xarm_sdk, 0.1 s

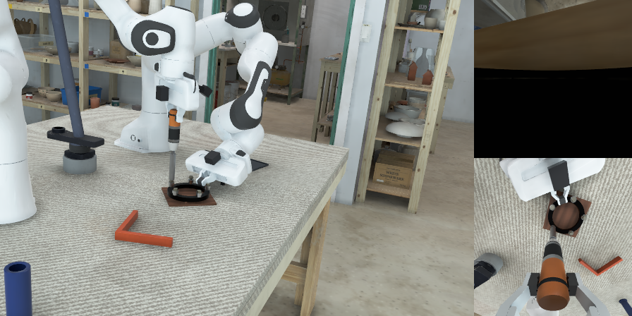R 333 -22 229, 0 1 -100, 82 -58 0, 32. L 403 36 36, -25 -88 -41, 96 -28 0, 0. Camera 952 -1217 528, -32 90 -29, 93 36 9
right.set_servo_cartesian([333.4, -22.0, 229.1, -179.7, -0.4, 54.8])
right.set_gripper_position(337)
left.set_servo_cartesian([403.5, 35.7, 35.6, 179.5, 65.6, 73.5])
left.set_gripper_position(0)

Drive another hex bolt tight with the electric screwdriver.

right.set_servo_cartesian([332.8, -22.7, 225.1, -179.7, 0.0, 54.8])
right.set_gripper_position(13)
left.set_servo_cartesian([403.5, 35.6, 31.7, 179.7, 65.2, 73.9])
